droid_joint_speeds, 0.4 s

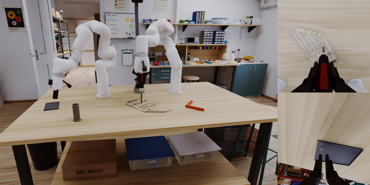R joints 40 15 -100 156 38 18 151, 201 -684 828, 6 -22 -97, 92 40 -3, 8. L joints -68 -26 106 106 27 68 30, 405 -58 979, 1 0 -100, 0 -100 0, 28. Camera 1562 -283 1245, -94 17 -30, 17 98 0

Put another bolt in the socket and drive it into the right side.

[-0.65, 0.00, 0.68, -0.05, 0.41, -0.22, 0.05, 0.90, 0.00, 0.00, 0.00, 0.00, 0.00, 0.00, 0.00, 1.00]
